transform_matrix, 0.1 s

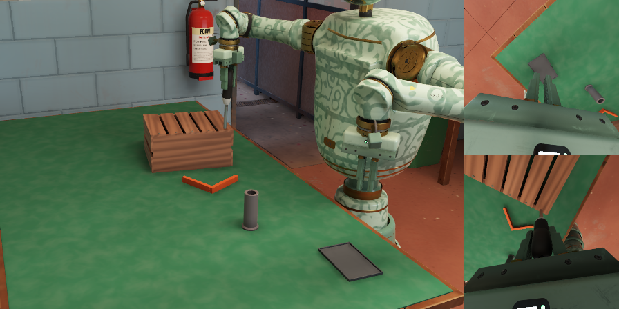R 364 -300 299, 0 0 -100, -87 -50 0, 31. L 368 442 255, 0 0 -100, 65 -76 0, 11. Base. Camera 1082 1272 741, -39 -84 -37, -91 42 2
right matrix: 0.499 -0.867 0.003 0.364 -0.867 -0.499 -0.002 -0.300 0.003 -0.001 -1.000 0.299; gripper: 0.031
left matrix: 0.760 0.650 -0.002 0.368 0.650 -0.760 0.000 0.442 -0.001 -0.001 -1.000 0.255; gripper: 0.011
base: 0.000 0.000 0.000

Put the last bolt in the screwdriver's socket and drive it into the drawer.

right matrix: 0.498 -0.867 -0.002 0.363 -0.867 -0.498 -0.001 -0.300 -0.001 0.002 -1.000 0.295; gripper: 0.000
left matrix: 0.760 0.650 -0.002 0.369 0.650 -0.760 0.000 0.442 -0.001 -0.002 -1.000 0.255
